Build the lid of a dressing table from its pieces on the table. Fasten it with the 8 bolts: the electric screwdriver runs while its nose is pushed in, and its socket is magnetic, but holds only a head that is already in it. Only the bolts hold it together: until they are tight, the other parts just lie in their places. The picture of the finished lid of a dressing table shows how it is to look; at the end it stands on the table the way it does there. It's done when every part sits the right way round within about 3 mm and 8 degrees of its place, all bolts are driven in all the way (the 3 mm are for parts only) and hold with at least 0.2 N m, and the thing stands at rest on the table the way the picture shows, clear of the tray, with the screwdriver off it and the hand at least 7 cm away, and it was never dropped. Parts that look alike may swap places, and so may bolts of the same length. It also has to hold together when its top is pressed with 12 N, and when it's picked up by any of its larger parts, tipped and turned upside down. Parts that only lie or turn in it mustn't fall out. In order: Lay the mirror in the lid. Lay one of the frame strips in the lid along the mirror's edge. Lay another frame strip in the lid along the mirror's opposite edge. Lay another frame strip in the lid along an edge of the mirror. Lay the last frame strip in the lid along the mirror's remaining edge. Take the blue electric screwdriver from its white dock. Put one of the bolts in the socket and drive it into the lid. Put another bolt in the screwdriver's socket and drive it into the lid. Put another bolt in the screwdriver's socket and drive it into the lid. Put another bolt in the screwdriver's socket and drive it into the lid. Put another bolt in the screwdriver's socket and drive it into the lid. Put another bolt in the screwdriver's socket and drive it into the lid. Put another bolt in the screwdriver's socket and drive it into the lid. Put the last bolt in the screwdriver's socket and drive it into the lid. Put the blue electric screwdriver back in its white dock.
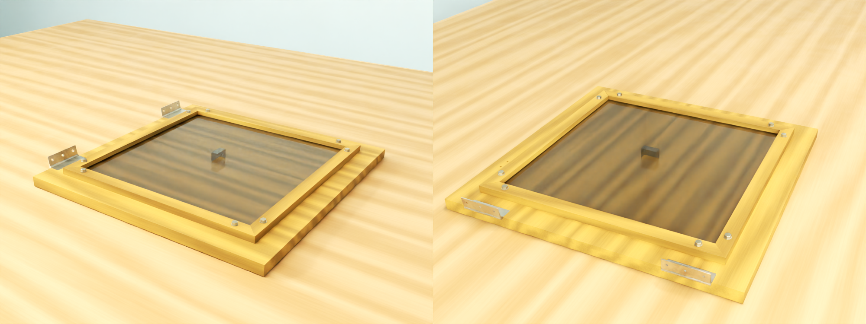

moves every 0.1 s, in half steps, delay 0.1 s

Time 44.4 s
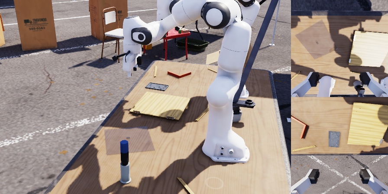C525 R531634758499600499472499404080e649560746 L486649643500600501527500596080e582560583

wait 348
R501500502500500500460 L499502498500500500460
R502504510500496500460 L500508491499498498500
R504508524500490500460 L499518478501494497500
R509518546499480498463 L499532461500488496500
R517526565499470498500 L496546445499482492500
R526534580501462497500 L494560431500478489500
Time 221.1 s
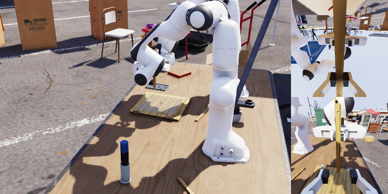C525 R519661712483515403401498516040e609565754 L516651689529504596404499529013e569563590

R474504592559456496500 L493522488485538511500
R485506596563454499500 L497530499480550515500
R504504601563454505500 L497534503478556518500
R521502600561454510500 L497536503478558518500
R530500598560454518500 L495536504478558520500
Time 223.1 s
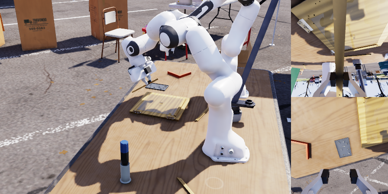C525 R543662767499600499441499419040e650560750 L507685690539585466571495571013e545587618

L493530509523558518500
L492528508526558515500
L493530509527558512500
L491532508528558510500
L493534509531558506500
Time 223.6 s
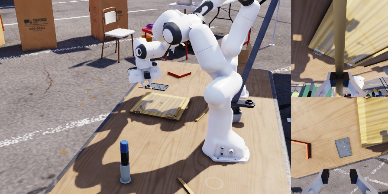C525 R543663767499600499441499419040e650560750 L504693693511596473597496523013e548583616

L492532508532558504500
L492532508531556502500e486494473
L494534507531554502500
L497538508526546500500
L501538506520534500500
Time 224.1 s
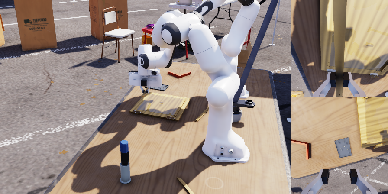C525 R543662767499600499441499419040e650560750 L502702695500600495596499473013e544582611

L502534504511518500500
L501526502
L500516500
hold
hold
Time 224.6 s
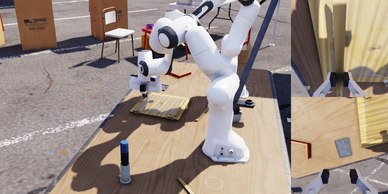C525 R543662767499600499441499419040e650560750 L502707695500600500594500466013e542585611

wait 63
L498502501
L493508503
L485518506
L478530510
L472538510
L475538509502500499500
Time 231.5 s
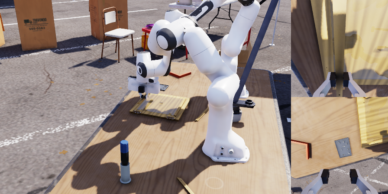C525 R543662767499600499441499419040e650560750 L499712697500600500594500466013e538590614

L481532506
L489524505
L496518502
L500512500
L499508498
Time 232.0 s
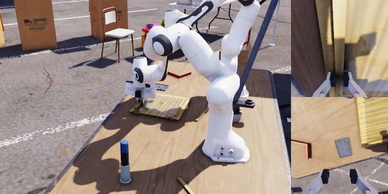C525 R543662767499600499441499419040e650560750 L495719698501600501594500466013e535595616

hold
hold
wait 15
L501500502
L501502502
hold
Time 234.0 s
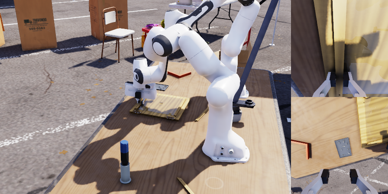C525 R543662767499600499441499419040e650560750 L495720698501600501594500466013e535596616

L502502499500500500515
L502500499500500500504
hold
hold
hold
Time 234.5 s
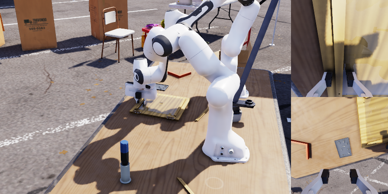C525 R543662767499600499441499419040e650560750 L495720698501600501594500466018e535595616

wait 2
L502502499
hold
L502500499
hold
L498500501
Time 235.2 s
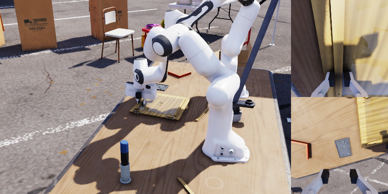C525 R543662767499600499441499419040e650560750 L496720698501600501594500466017e535595616

L496502502
L494502502
L494500502
hold
L498498501500500500506
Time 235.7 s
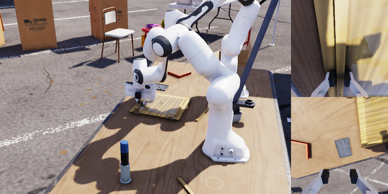C525 R543662767499600499441499419040e650560750 L495720698501600501594500466018e534596616

L500498500
L502500499
L504500498
L502500499
hold
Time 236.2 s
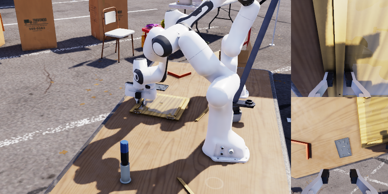C525 R543662767499600499441499419040e650560750 L495720698501600501594500466024e535596616

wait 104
L500496500
L500484500
L499468498500500500508
L498448496500496500500
L496430491498490501500
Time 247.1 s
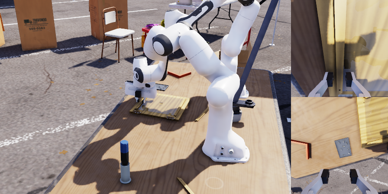C525 R543663767499600499441499419040e650560750 L495716698501600501594500466030e536592614

L490414476498478501500
L484406463498466501500
L478400455497456499500
L477400453497452499500
L474402446497450499500
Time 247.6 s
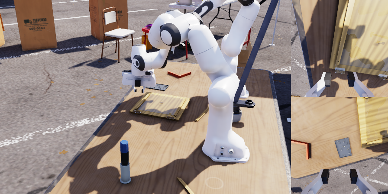C525 R543663767499600499441499419040e650560750 L492692690500600500600500493032e547577605

L478408440497448499500
L484416428497444497500
L494430420497440497500
L503446407497440497500
L514462398497442497500
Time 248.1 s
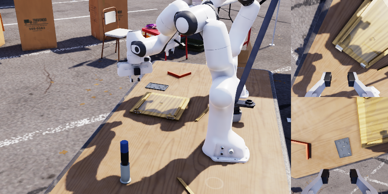C525 R543663767499600499441499419040e650560750 L488671672501600499591499542032e563566595

L522478390497444497500
L531492391497448497500
L531502391497450497500
L530504393497450497500
L525502393497450497500
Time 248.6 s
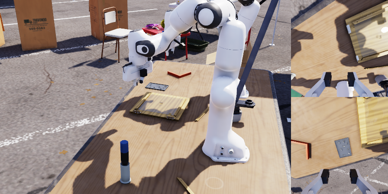C525 R543663767499600499441499419040e650560750 L495668644504600499560499580032e582560586

L524498394498450496500
L522498390498450496500
L526498389497450497500
L528498390497450497500
L529496391498450496500
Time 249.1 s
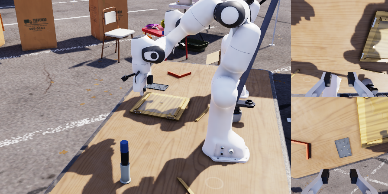C525 R543663767499600499441499419040e650560750 L501667616507600500518499598032e599560581

L527496390498450496500
L526498389498450496500e553510506
L528500388498452496500
L530502389499452498500
L531502391499450498500
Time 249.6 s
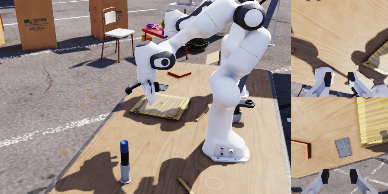C525 R543662767499600499441499419040e650560750 L509667587508600504474498596032e613563581

L533502390498450496500
L531500391498450496500
L529498391499450498500
L530500393499450498500
L532500397500450496500
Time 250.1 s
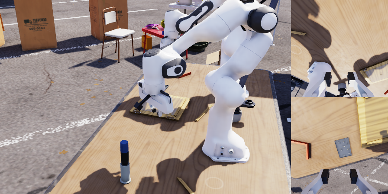C525 R543662767499600499441499419040e650560750 L517667559507599509434498575032e617564586

L531498395500450496500
L527496392499450498500
L527496390499450498500
L530504393501448497500
L536530402501446497500
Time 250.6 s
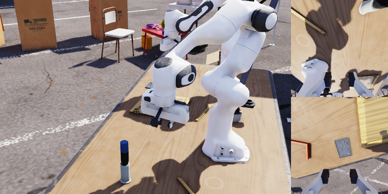C525 R543662767499600499441499419040e650560750 L525666532504599514407499538032e610562586

L542556416499444498500
L548578440500446500500
L553590457500448500500
L556598463500450500500
L553594462500452500500
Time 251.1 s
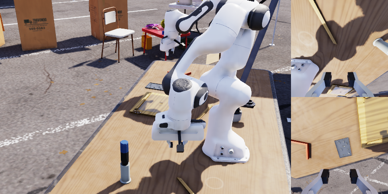C525 R543662767499600499441499419040e650560750 L537683515497599516401499489032e597560576

L543582464500458500500
L533568470499464498500
L524548479499476498500
L518530486499486498500
hold
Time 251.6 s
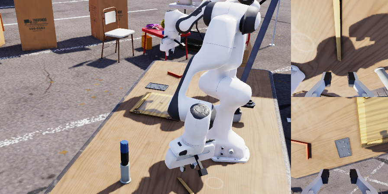C525 R543662767499600499441499419040e650560750 L546701507492598516409499459032e584561563

L504506498
hold
L500502500500500500500
hold
hold
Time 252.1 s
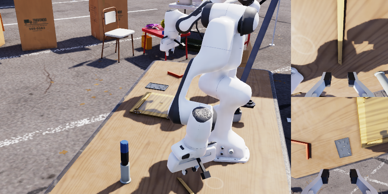C525 R543662767499600499441499419040e650560750 L547702507492598516409500458032e584561562

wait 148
R497500497500498500492 L500502500498500501496
R492502492500492500500 L499512498495500498500
R482504484500480500500 L501526497491500495500
R469506470501466497500 L502544495486500493500
R455508456501452497500 L501554493483500492500
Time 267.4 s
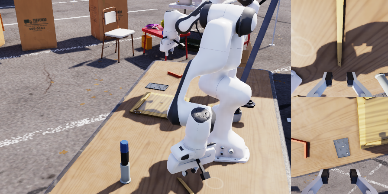C525 R541663765499600499449499414040e646560750 L547705506494599511410499457028e578562559

R441508445499438498500 L499558494482500493500
R432510440499432498500 L499554494484500494500
R429512437499428498500 L500548496491502495500
R428514435499426498500 L501538497
R428514435499428498500 L502528499498500501500
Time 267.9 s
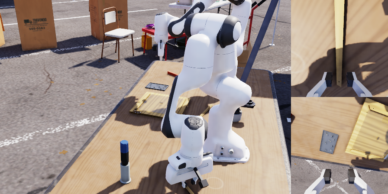C525 R525666750502600500507500400032e627560750 L547719505500600499409500458028e563570547

R432516434499428498500 L502522499
R436516434499428498500 L500516500
R451518432502426499500 L500510500
R477522423502426499500 L500504500
R504528418500428500500
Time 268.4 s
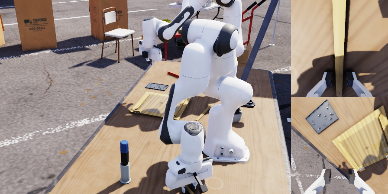C525 R509670732504600503568500427032e612565746 L547723505500600499409499458028e562573542

R523530418500428500500
R531532417503428501500 L500500500
R531532415503428501500
R530534413503428501500
R530534413503428501500
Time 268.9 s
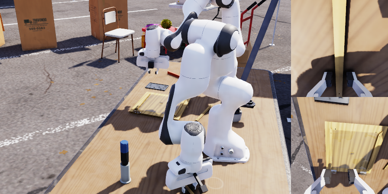C525 R515678710500600507599501485032e610566741 L547724505500600499409499458028e562573542

R532534412503426501500
R533532416502426499500
R535530419502428499500
R537532421501428502500
R537532419501428502500
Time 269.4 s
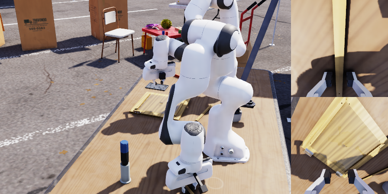C525 R524687688494599508586501551032e606568736 L547724505500600499409499458028e562573542

R537534414501428502500
R536532417501428502500
R542530427501428502500
R555524441501426502500
R573518466499426503500
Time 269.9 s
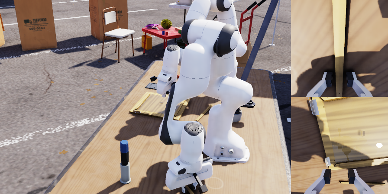C525 R535695667488599504535500594032e602571731 L547724505500600499409499458028e562573542

R585514485499428503500
R592514497499428503500
R596514500499428503500
R595516502498428501500
R595518502498428501500
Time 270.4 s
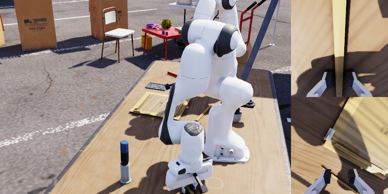C525 R558699664485599494468501595032e610567732 L547724505499600499409499458028e562573542

R597518503498428501500
R591514504498434501500
R576510504498444501500
R554508505500458500500
R536506502500472500500
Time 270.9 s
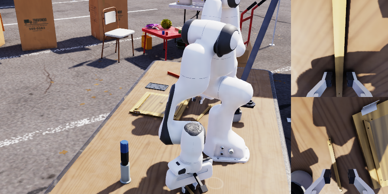C525 R580702664489598485420500560032e615565733 L547724505499600499409499458028e562573542

R520504500500486500500
R509502500
hold
hold
hold
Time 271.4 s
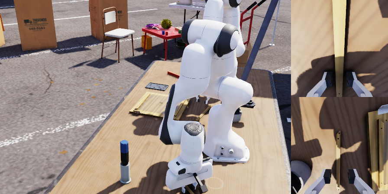C525 R584703665490598484415500553032e615565733 L547724505500600499409499458028e562573542

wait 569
R500500500500500500496 L500500500500500500482
R498498501500506500500
R494496502501514497500
R487492506503532497500
R480488509502548495500
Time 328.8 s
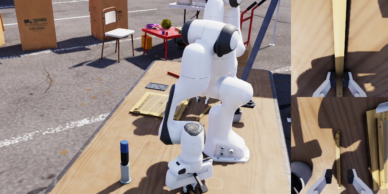C525 R583702665491599486419501559028e617564733 L547724505500600499409499458013e562573542

R476484510502560495500
R475484513504568494500 L500500500500500500496
R477484512504570494500
R482484508504570494500
R483486505502570495500
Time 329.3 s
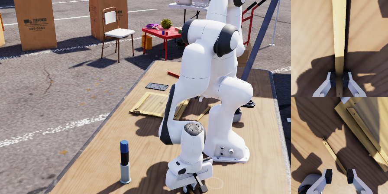C525 R577698668490599494466503594028e623563734 L547724505499600499409499458013e562573542

R484488503502570495500
R486492504502570495500
R487492501500570496500
R489496500499570494500
R490498498498570494500
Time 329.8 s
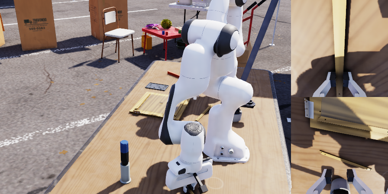C525 R574696669494600500530502595028e623563734 L547724505500600499409499458013e562573542

R494502496498570496500
R499504494498570496500
R503508492498570496500
R505512491497570497500
R508518492497570499500
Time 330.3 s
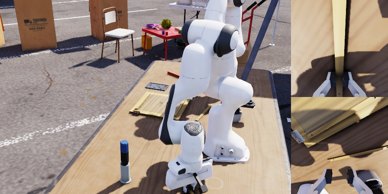C525 R573697667499600500582501557028e620564733 L547724505500600499409499458013e562573542

R511522491499570498500
R518524486499570498500
R523528483500572500500
R526532484500570500500
R526536484500570500500
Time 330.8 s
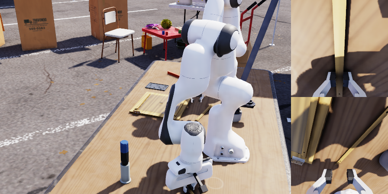C525 R577703664500600500600500494028e614566729 L547724505500600499409499458013e562573542

R526538484500564500500e484516468
R522536486500556500500
R515536489500538500500
R507540495500520500500
R504540498498508501500
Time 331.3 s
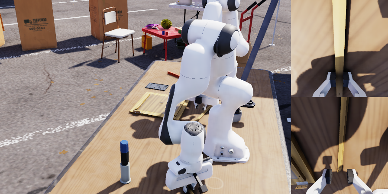C525 R583713660500600500586500448028e608571721 L547724505499600499409499458013e562573542

R500538500
R500534500
R501532502
R501524502
R501516502
